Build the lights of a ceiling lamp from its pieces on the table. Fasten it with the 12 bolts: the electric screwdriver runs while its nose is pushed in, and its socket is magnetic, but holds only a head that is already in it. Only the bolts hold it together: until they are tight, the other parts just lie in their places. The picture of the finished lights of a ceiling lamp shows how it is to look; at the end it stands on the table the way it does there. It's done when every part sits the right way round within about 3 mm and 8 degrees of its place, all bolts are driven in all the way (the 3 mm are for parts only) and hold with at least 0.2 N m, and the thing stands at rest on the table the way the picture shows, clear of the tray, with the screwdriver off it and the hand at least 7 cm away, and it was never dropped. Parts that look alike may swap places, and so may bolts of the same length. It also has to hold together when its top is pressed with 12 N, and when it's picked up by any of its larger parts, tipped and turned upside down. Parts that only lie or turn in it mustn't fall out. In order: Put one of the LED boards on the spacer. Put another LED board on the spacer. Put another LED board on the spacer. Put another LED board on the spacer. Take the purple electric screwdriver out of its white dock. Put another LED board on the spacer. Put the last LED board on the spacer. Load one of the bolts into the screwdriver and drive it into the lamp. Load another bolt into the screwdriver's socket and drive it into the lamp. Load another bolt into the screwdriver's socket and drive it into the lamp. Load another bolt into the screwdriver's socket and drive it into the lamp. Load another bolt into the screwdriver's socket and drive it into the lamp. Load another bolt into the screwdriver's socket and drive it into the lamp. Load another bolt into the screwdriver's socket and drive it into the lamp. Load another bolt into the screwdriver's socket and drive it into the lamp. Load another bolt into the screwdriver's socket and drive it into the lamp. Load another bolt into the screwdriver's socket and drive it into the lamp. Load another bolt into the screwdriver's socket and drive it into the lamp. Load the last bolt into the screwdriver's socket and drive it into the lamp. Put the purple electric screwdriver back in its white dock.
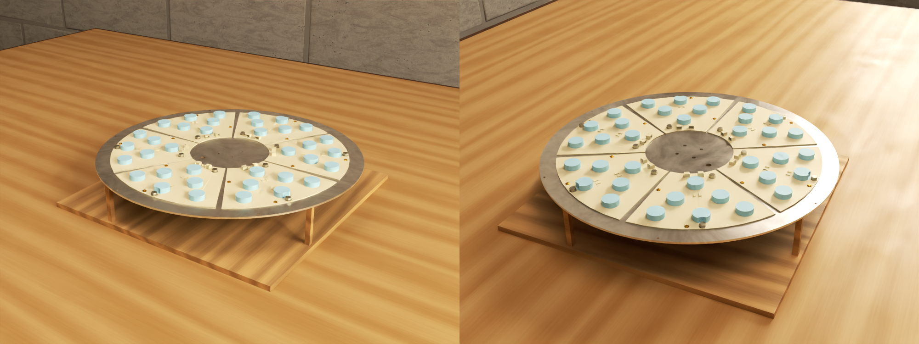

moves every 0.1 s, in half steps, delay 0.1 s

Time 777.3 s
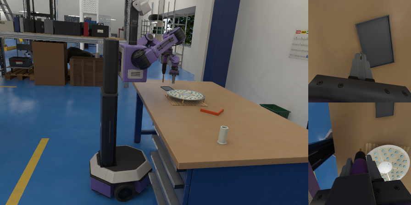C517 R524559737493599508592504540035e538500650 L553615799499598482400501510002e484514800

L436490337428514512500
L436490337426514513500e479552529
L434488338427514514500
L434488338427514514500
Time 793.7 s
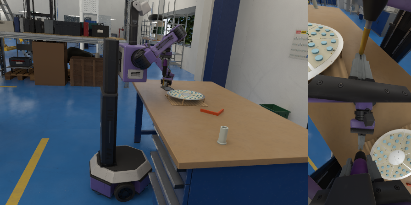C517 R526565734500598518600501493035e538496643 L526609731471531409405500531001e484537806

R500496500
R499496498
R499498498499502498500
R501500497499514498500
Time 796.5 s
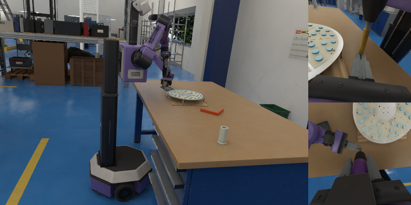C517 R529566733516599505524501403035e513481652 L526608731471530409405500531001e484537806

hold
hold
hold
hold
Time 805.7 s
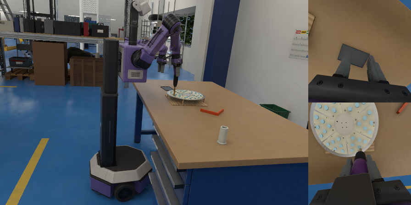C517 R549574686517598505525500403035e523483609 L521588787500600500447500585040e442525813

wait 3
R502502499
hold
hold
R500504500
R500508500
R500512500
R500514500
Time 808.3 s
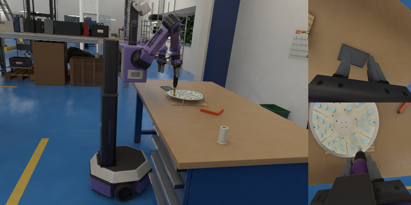C517 R549575686517598505525501403035e523483610 L520588787501600500447500585040e442525813

hold
hold
hold
hold
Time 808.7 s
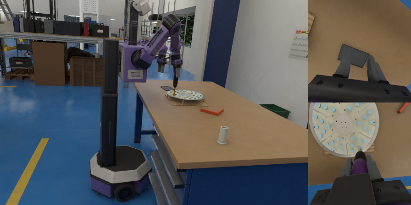C517 R549575686517598505525501403035e523483610 L520588787501600500447500585040e442525813

hold
R500508500
hold
hold
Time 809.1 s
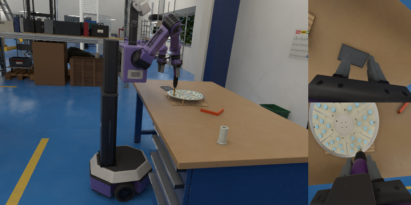C517 R549575686517598505526501403035e524484610 L520588787501600500447500585040e442525813

hold
hold
hold
hold
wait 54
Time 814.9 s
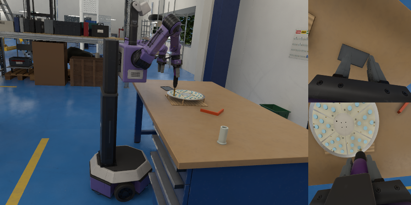C517 R549575686517598505525501403035e523483610 L520588787501600500447500585040e442525813

hold
hold
R502494499e506500495
R499456498
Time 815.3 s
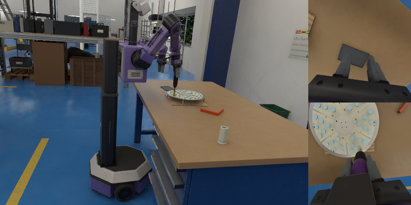C517 R549575686517598505525501403035e523483610 L520588787501600500447500585040e442525813

R502422490500502500500e484496463
R509414469500508500500e485510438
R517426440502516499500e495532415
R529452402500526500500e508560386
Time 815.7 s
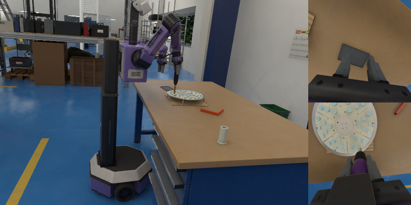C517 R549568685517598505524501403035e522483606 L521588787500600500447500585040e442525814

R540472375500534500500e510586368 Le499508503
R546484356500538500500e505610359
R548490346500540500500e496628359
R544490343500542500500e486640370
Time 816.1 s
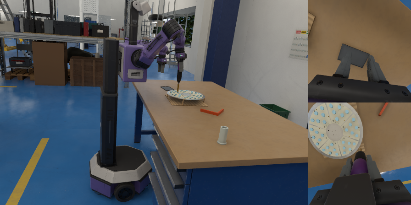C517 R554562669517598503510501400035e523494587 L521588787500600500447500585040e441526814

R544492342500542500500e477648384
R544494342500542500500e467646403
R544496342498542501500e460640420
R544494342498542501500
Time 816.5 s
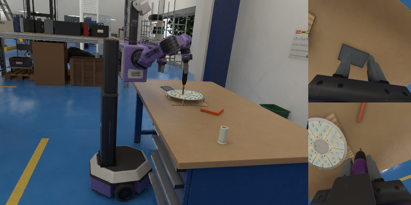C517 R562561643517599500486502401035e519520565 L521588787501600500447500585040e441526814

R542492343498542501500
R542490343497542499500
R543490344497542499500
R544492346499542498500e463572480
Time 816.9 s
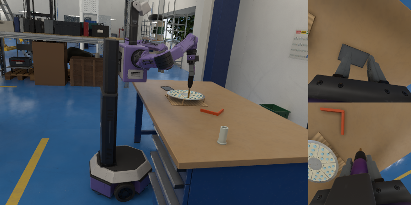C517 R569560619516599496466502406035e512537558 L521588787500600500447500585040e442526814

R545492345500542500500
R546492343500542500500
R545494341498542501500
R545494341497542499500
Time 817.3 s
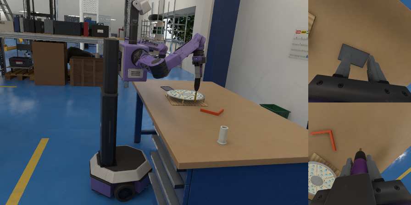C517 R576559596515599493447502416035e507545557 L521588787500600500447500585040e442525814

R544492343497542499500
R542490343499542498500
R542490343500542500500
R542490343500542500500
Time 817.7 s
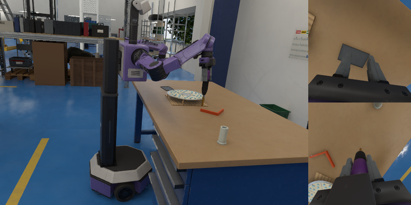C517 R583558573513599489430501429035e506546556 L521588787500600500447500585040e442525814

R544492342498542501500
R544494342497542499500
R544494342497542499500
R544492342496540497500e543438519
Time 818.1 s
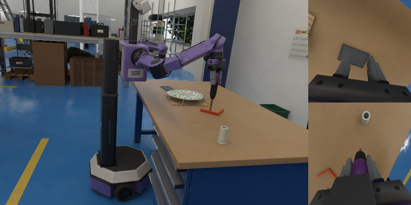C517 R589558552510599488418501443035e509543557 L521588787500600500447500585040e442525814

R541492345496540497500
R537492356496536497500
R534496376496532497500
R523508412496524497500
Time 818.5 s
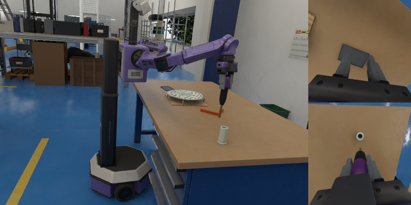C517 R596558527506599486407501464035e519529563 L521588787501600500447500585040e441526814

R514518448
hold
R503508492
hold
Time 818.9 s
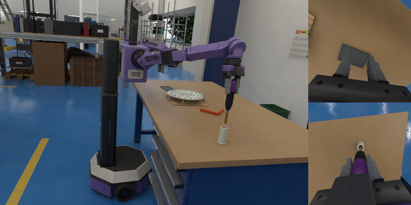C517 R598561518506599484404501471035e523527566 L521588787500600500447500585040e442526814

hold
hold
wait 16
R498498501
R498506501
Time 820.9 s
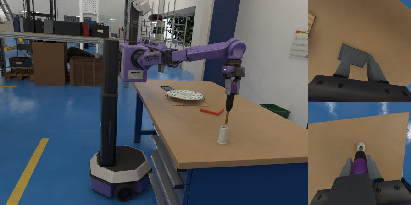C517 R598561518506599484404501472035e523527566 L521588787500600500447500585040e442526814

R498520501501500502500
R498540501503500501500
R499560503
R499576503503500501500
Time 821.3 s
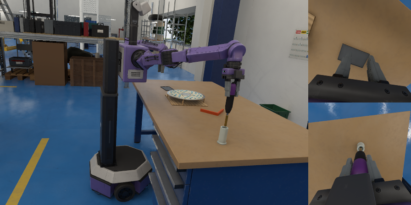C517 R598565518505599485404501472035e523528565 L521588787500600500447500585040e442526814

R497582504
R496580502
R496572500
R498554501
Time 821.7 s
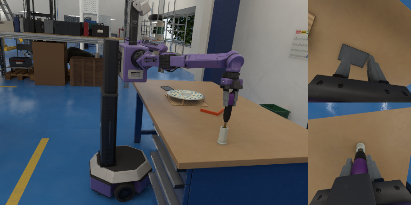C517 R598578518505599485404501472035e520533563 L521588787500600500447500585040e442526814

R498538501
R498524501
R500516500
R498514501
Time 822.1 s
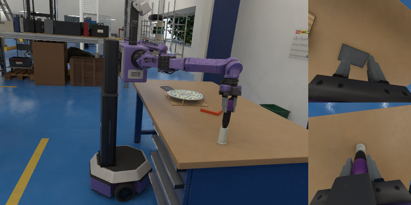C517 R598584518505599486404501472035e519535562 L521588787500600500447500585040e442526814

R498512501
R498508501
hold
hold
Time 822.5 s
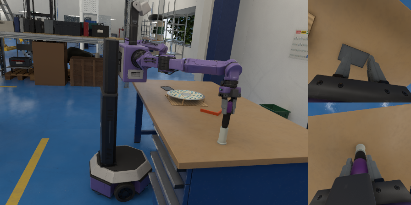C517 R598586518505599486404501472035e519536562 L521588787500600500447500585040e442526814

hold
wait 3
R500502500500500500535
hold
hold
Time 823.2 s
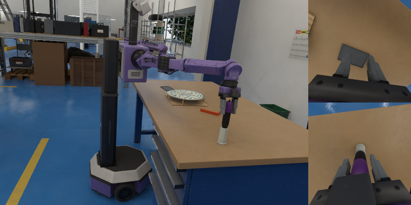C517 R598586518505599486404501472067e519536562 L521588787500600500447500585040e442526814

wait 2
R501492502
R499480503
R499462507
R498442510
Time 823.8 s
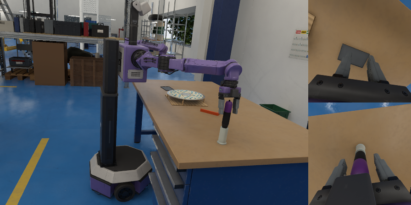C517 R598586518505599486404501472070e519536562 L521588787500600500447500585040e442526814

R497416513
R495392516
R494378519
R496378518e514464515
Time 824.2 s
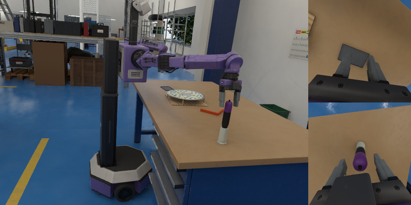C517 R598575520506599486404501472070e519533562 L521588787500600500447500585040e442526814

R496396515
R496422511
R497452508
hold
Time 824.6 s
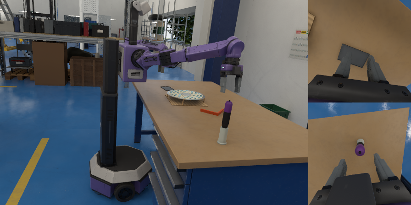C517 R597559522506599486404501471070e521528564 L521588787500600500447500585040e442526814

hold
R500496500
R500498500
hold
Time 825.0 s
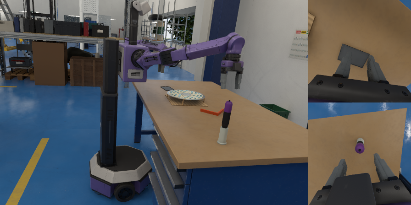C517 R597556522505599486404501472070e521527565 L521588787500600500447500585040e442526814

hold
hold
hold
hold
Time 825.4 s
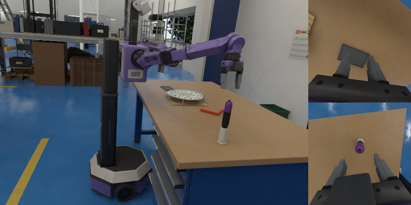C517 R597556522505599486404501472070e521527565 L521588787500600500447500585040e442526814

hold
hold
hold
hold
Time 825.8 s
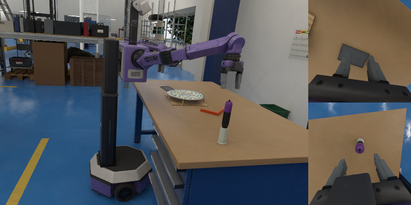C517 R597556522505599486404501472070e521527565 L521588787500600500447500585040e442526814

done
